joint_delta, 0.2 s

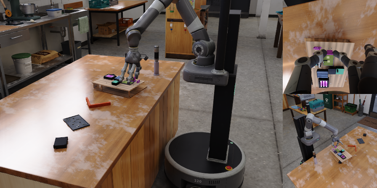R joints 22 28 56 118 -46 58 -41, 474 200 114, 0 1 -100, 22 98 1, 17, tips 0 -21 176, 30 111 168, 0 19 179, -30 111 167. Torso joints 662. Base. Camera -168 1866 751, 31 -87 -39, -94 -33 -2

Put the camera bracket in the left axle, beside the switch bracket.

R487512487505489483514485t500503499i500501499m500494498r500500500 B500500500
